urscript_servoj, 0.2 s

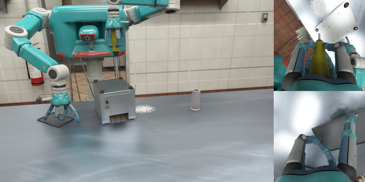R joints 74 26 -95 68 79 -61 -101, 521 -130 783, 10 -3 -99, -95 29 -10, 0, tips 0 -5 112, 84 0 118, 0 5 111, -75 0 122. L joints 91 51 -67 118 -77 94 103, 364 133 1086, 0 0 -100, 96 29 0, 25, tips 0 19 122, 19 0 123, 0 -20 122, -19 0 123. Torso joints 484. Base. Camera 1456 86 1229, -93 13 -33, 14 99 -2
servoj([1.2914, 0.4576, -1.6559, 1.1896, 1.3869, -1.0655, -1.7671]) # right
rq_move(255) # right
set_thumb([0.000, -0.005, 0.112]) # right
set_index([0.084, 0.000, 0.118]) # right
set_middle([0.000, 0.005, 0.111]) # right
set_ring([-0.075, 0.000, 0.122]) # right
servoj([1.5891, 0.8925, -1.1656, 2.0567, -1.3483, 1.6350, 1.8004]) # left
rq_move(204) # left
set_thumb([0.000, 0.019, 0.122]) # left
set_index([0.019, 0.000, 0.123]) # left
set_middle([0.000, -0.020, 0.122]) # left
set_ring([-0.019, 0.000, 0.123]) # left
set_torso([0.484])
set_base([0.000, 0.000, 0.0000])

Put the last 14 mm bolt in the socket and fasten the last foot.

servoj([1.2929, 0.4698, -1.6471, 1.2050, 1.3923, -1.0651, -1.7510]) # right
set_thumb([0.000, 0.003, 0.104]) # right
set_index([0.086, 0.000, 0.117]) # right
set_middle([0.000, -0.008, 0.101]) # right
servoj([1.5907, 0.8924, -1.1644, 2.0564, -1.3462, 1.6364, 1.8009]) # left
rq_move(234) # left
set_thumb([-0.002, -0.009, 0.104]) # left
set_index([-0.017, 0.003, 0.095]) # left
set_middle([-0.007, 0.015, 0.096]) # left
set_ring([0.020, 0.003, 0.092]) # left
